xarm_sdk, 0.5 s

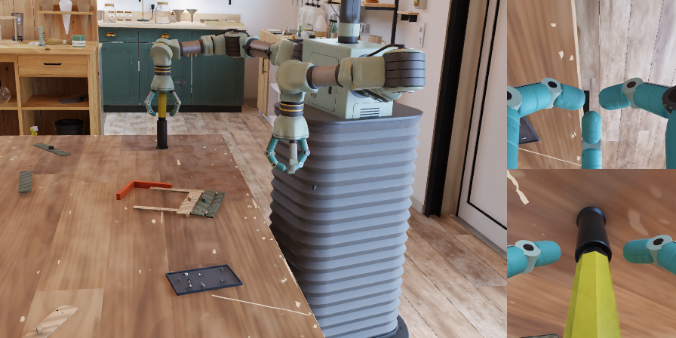R 419 -633 134, 2 3 -100, 26 97 4, 59, tips 0 -37 139, 33 19 139, -32 19 139. L 365 289 175, 0 0 -100, -97 -23 0, 15, tips 0 16 133, 13 -7 133, -14 -8 133. Base. Camera 1088 1597 644, -41 -86 -30, -91 42 4
right.set_servo_cartesian([418.8, -632.7, 133.9, 178.0, 0.6, 165.2])
right.set_gripper_position(353)
right.move_thumb(0.0, -37.3, 138.7)
right.move_index(32.8, 19.0, 138.9)
right.move_middle(-32.2, 18.8, 138.8)
left.set_servo_cartesian([365.4, 288.7, 175.4, -179.9, 0.2, -76.8])
left.set_gripper_position(89)
left.move_thumb(0.0, 15.6, 132.8)
left.move_index(13.1, -7.4, 132.8)
left.move_middle(-13.6, -7.7, 132.6)
base.move(0.0, 0.0, 0.0)

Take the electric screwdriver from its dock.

right.set_servo_cartesian([419.6, -631.1, 125.0, 177.3, 0.5, 165.1])
right.set_gripper_position(352)
right.move_thumb(0.0, -37.8, 139.6)
right.move_index(32.5, 18.7, 138.8)
right.move_middle(-31.9, 18.7, 138.7)
left.set_servo_cartesian([365.3, 289.0, 175.4, -180.0, 0.1, -76.8])
left.set_gripper_position(90)
left.move_thumb(0.0, 15.9, 133.2)
left.move_index(13.4, -7.4, 133.0)
left.move_middle(-13.6, -7.6, 133.1)
base.move(0.1, -0.1, 0.0)
